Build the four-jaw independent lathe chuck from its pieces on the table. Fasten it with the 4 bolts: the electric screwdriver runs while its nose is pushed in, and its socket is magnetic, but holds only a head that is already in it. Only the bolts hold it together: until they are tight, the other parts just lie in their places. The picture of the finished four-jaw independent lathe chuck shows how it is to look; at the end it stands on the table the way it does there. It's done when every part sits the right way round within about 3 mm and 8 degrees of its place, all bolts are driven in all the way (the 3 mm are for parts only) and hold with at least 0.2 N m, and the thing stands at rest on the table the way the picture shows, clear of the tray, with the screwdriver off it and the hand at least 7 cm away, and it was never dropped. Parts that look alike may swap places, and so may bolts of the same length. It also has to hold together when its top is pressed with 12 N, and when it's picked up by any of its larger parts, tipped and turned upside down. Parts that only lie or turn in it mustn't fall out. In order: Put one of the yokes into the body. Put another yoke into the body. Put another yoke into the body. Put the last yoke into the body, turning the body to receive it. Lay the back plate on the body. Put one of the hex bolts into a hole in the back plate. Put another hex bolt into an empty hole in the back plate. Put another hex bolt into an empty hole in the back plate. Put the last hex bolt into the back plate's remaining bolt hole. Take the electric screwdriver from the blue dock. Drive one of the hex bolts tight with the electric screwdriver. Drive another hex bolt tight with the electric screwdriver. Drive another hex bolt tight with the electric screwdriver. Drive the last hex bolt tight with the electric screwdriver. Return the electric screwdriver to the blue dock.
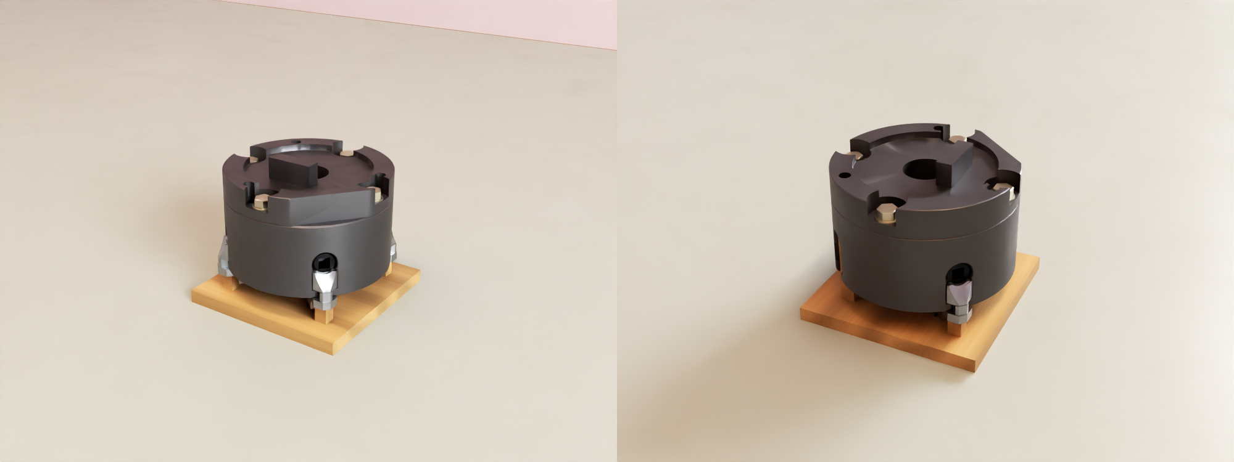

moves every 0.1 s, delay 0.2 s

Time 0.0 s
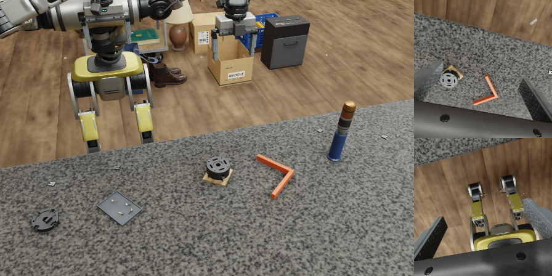C540 R427625515500600500404500473110e366593484 L524632510499600500596501527110e522578582

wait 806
L501500501 B500500504
R502500501500499500500 L502500504500499500500 B500500511
R506500502500498500500 L505500510500498500500 B500500521
R508500504500497500500 L508500515500497500500 B500500530
R509500505500496500500 L509500518500496500500 B500500538
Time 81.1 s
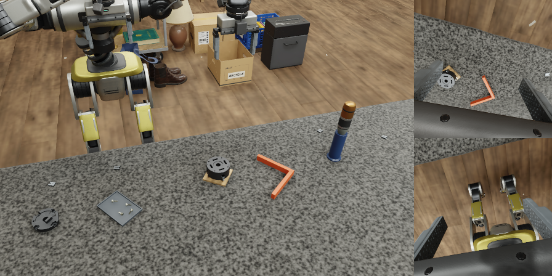C540 R430625516501600500405501469110e370593483 L527632516500600500595500531110e523579588

R509500505500496500500 L508500518500496500500 B500500546
R508500504500496500500 L507500517500496500500 B500500553
R507500504500496500500 L506500517500496500500 B500500560
R506500505500497500500 L504500516501497500500 B500500566
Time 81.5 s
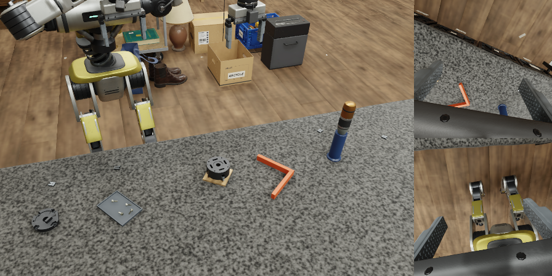C540 R442625522500600500413501451110e387593481 L538632541500600499587501549110e521583611

R506500505500497500500 L503500515501497500500 B500500572
R505500505500497500500 L501500513500497500500 B500500576
R504500504 L501500511500498500500 B500500579
R503500503500498499500 L500500509500498500500 B500500581
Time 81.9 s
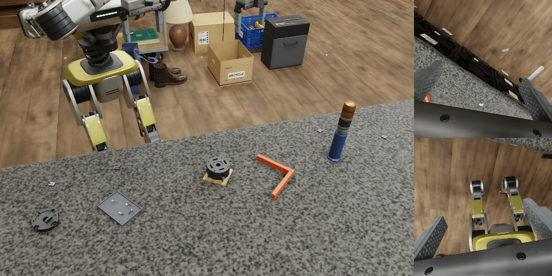C540 R455626535500600501428500431110e410593482 L543632577500600499572501570110e512588641

R502500503 L499500507 B500500582
R500500502500499500500 L499500505e497499502 B500500582
R500500501 B500500582
B500500580
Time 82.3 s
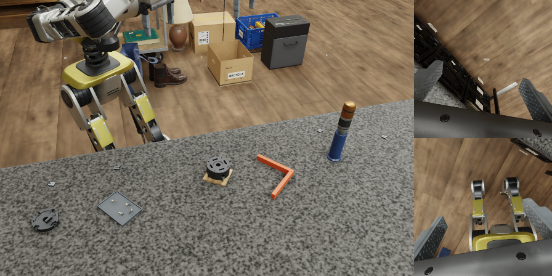C540 R464626548500600501446501416110e429593486 L540633610500600499554501584110e498591662

L500500498 B500500578
R499500498500501500500 L501500496 B500500574
R499500496 L502500494501501500500 B500500569
R499500495500502500500 L504500492501502500500 B500500564
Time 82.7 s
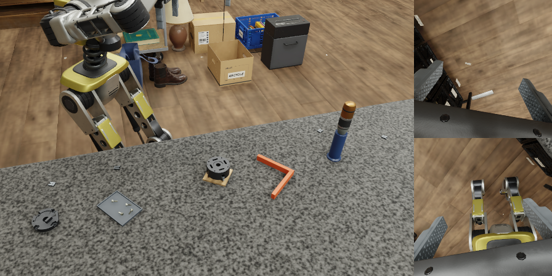C540 R470626564500600501468501405110e450593496 L529633641500600499532501595110e475590683

R499500494500502500500 L506500490500503500500 B500500558
R499500494500503500500 L507500489 B500500551
R499500493500503500500 L508500488500503500500 B500500543
R500500492500503500500 L509500486500503500500 B500500535
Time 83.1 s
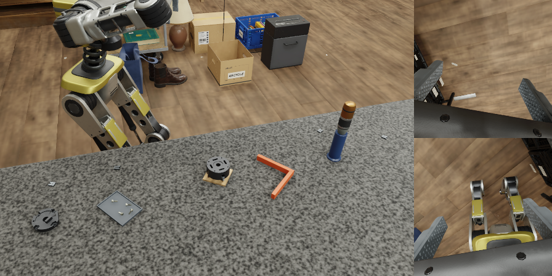C540 R471626575500600500483500401110e465593505 L518633661500600499517501599110e456587693

R500500491500504500500 L511499485500504500500 B500500526
R500500490500504500500 L511499485500504500500 B500500517
R500500490500504500500 L512500484500504500500 B500500508
R499500490500504500500 L511500485500504500500 B504500502
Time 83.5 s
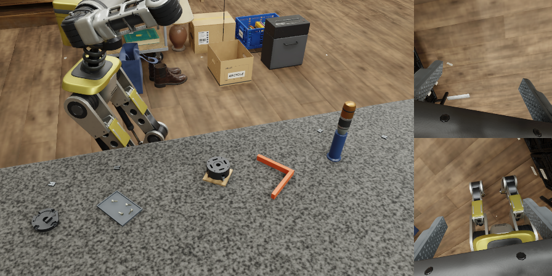C540 R472625578500600500487500401110e473593509 L514632666500600499513501599110e447581693

R500500492500503500500 L510500487500503500500 B512500500
R501500494500502500500 L507501491500502500500 B524500500
L505501495 B535500500
L503501498 B545500500
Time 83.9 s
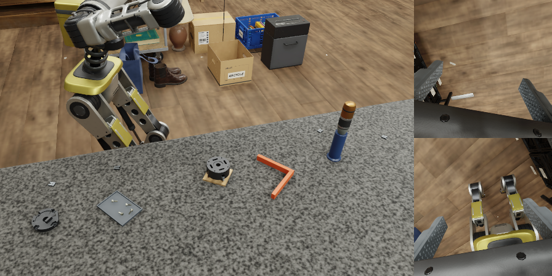C540 R474625574500600500483500401110e475593506 L520632660500600500517500599110e453578690

B553500499
B560500499
R501501499 L501500499 B565500499
L501500500 B567500500
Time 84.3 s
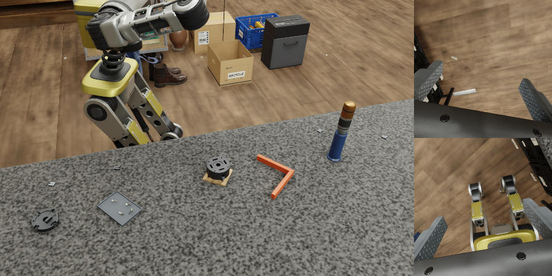C540 R498625569500600500482500402110e499593501 L545632655500600499517500598110e479577684

R500500500 B567500500
B565500500
B561500499
L500500499 B556500499
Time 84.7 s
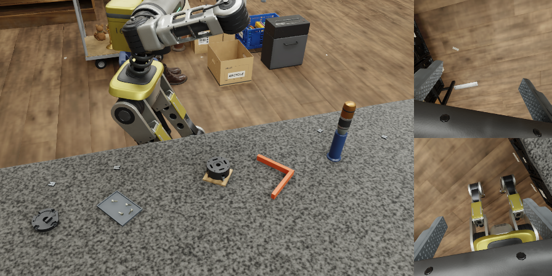C540 R523625565500600500482500402110e521593497 L570632650500600500517500598110e500577680

B549500499
L499499500 B540500500
B529500500
L498499501 B518500500
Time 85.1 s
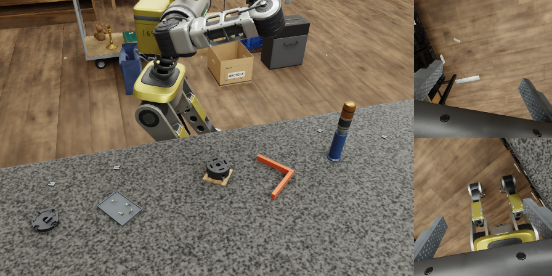C540 R548626560500600500482500402110e549593492 L595633645500600500518500598110e529577675

B508500499
R499500499 L500500499 B501500495
R499500497500501500500 L502500495500501500500 B499500488
R499500494500503500500 L506500490500503500500 B500500479
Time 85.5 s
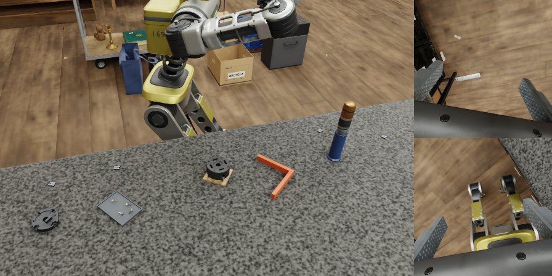C540 R552625559500600500482500402110e553593491 L600632644500600500518501598110e534577674

R499500491500504500500 L509500486500504500500 B501500470
R499500490500504500500 L510500484500504500500 B500500461
R498500490500504500500 L509499483500504500500 B500500453
R498500491500504500500 L508500483500504500500 B500500446
